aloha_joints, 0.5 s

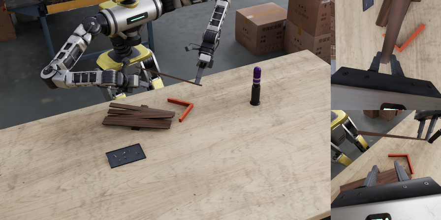R joints 42 62 -42 108 121 -80 88, 365 -169 162, -19 77 -61, 84 45 31, 46. L joints 112 39 -129 108 111 -22 -79, 475 60 135, 26 -60 -76, -67 45 -59, 27. Torso joints 353. Base. Camera 1706 -931 1139, -68 44 -59, 59 81 -7
[1.947, 0.686, -2.245, 1.883, 1.931, -0.383, -1.373, 0.25, 0.735, 1.083, -0.728, 1.886, 2.104, -1.389, 1.541, 0.42, 0.353, 0.000, 0.000, 0.000]

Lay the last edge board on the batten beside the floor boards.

[1.955, 0.181, -2.174, 1.743, 1.834, -0.845, -0.967, 0.13, 0.927, 1.039, -0.908, 1.836, 1.900, -1.617, 1.780, 0.42, 0.354, 0.000, 0.000, 0.000]
